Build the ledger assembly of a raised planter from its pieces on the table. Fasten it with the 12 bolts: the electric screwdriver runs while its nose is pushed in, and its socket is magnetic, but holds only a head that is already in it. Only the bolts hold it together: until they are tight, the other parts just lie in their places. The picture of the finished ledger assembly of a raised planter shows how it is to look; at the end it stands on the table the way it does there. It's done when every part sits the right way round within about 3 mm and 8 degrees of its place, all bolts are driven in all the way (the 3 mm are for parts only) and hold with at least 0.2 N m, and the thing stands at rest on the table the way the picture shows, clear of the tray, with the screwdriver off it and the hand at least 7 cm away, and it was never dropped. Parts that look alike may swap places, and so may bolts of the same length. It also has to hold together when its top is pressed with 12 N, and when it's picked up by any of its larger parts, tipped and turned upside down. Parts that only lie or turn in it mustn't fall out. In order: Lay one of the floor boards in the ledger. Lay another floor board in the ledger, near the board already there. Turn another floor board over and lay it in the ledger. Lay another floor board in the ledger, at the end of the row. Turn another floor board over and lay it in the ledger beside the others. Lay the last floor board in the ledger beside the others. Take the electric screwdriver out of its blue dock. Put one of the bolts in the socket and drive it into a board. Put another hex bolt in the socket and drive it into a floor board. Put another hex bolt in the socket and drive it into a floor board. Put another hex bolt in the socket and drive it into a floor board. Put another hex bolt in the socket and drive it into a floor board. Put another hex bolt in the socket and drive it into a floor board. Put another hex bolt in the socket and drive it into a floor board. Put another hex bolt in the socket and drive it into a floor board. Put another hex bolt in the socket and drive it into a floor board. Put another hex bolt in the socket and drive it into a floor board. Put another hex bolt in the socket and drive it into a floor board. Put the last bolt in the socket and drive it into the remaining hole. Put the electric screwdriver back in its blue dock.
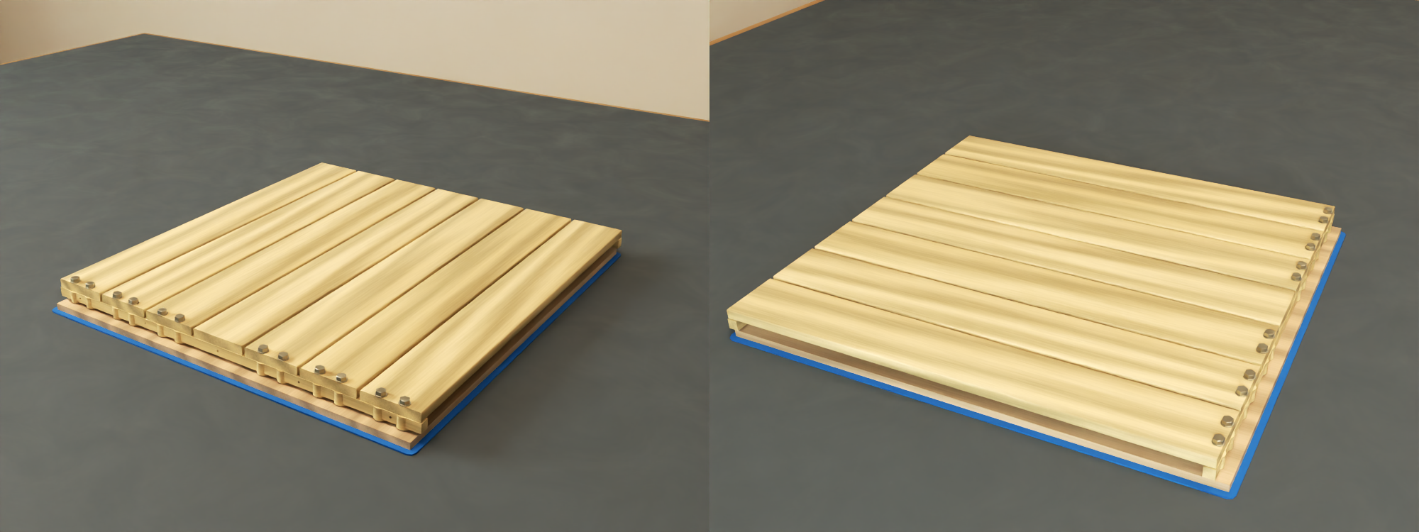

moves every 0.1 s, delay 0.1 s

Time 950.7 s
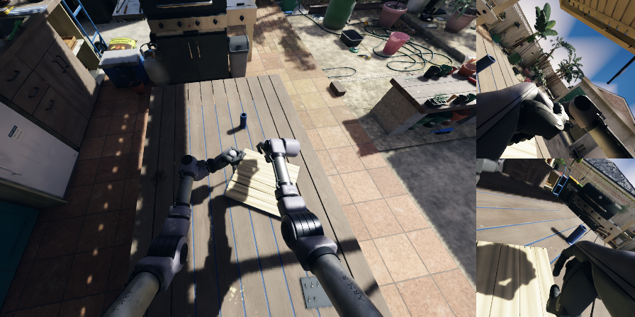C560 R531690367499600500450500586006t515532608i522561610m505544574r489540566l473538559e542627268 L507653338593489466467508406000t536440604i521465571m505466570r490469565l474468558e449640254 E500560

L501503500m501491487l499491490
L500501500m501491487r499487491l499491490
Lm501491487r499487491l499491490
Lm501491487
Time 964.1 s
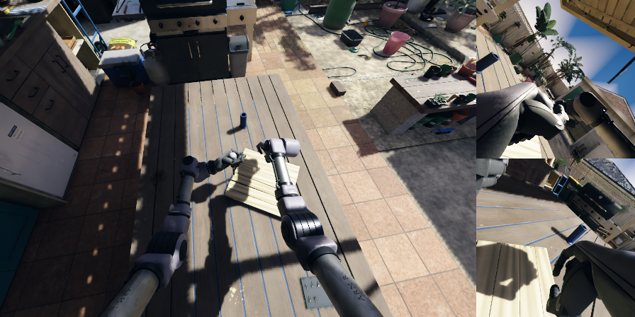C560 R531691367499600500450500586006t515532608i522561610m505544574r489540566l473538559e542627268 L507657338593489466467507406000t536440604i521465571m505466570r490469565l474468558e449638256 E500560

R500499500 L500499500m501491487r499487491e500498500
Lm501491487
Li500492485m501491487
Lm501491487
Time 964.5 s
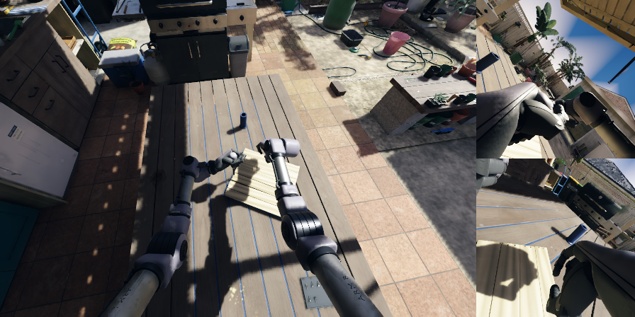C560 R531691367499600500450500586006t515532608i522561610m505544574r489540566l473538559e542627268 L507657338593489466467507406000t536440604i521465571m505466570r490469565l474468558e449638256 E500560

Lm501491487r499487490
Lm501491487r499487490
Li500492485m501491487r499487490
Li500492485m501491488r499487491l499491491
Li500492485m501491488r499487491
Li500492485m501491488r499487491
Li500492485m501491487l499491490
L500502499i500492485m501491487r499487490l499491490
L500503499i500492485m501491487r499487490l499491490
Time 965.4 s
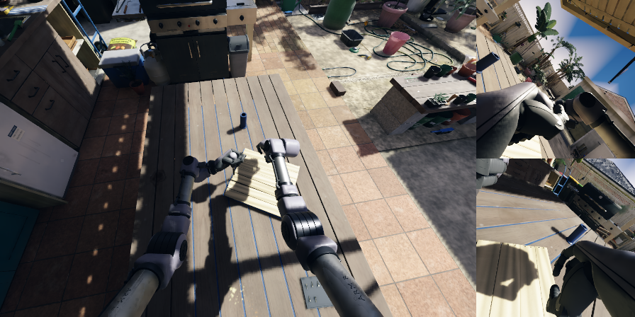C560 R531691367499600500450500586006t515532608i522561610m505544574r489540566l473538559e542627268 L507657338593489466467507406000t536440604i521465571m505465570r490469565l474468558e449638255 E500560

L500504499500500500500i500492485m501491487r499487490l499491490
L500503498i500492485m501491487r499487491l499491490
L500503498i500492485m501491487r499487491l499491490
L499503498i500492485m501491487r499487491l499491490
